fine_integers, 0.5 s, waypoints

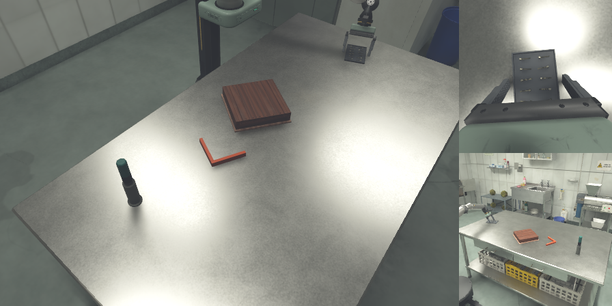R 787 82 17, 18 -47 -86, -93 -36 0, 110. Base. Camera 1259 -1452 933, -42 51 -75, 76 64 0
78671,8153,1667,22899,-15692,6154,11000,0,0,0

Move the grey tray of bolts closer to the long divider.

78712,8197,1705,22902,-15696,6168,9995,0,0,0
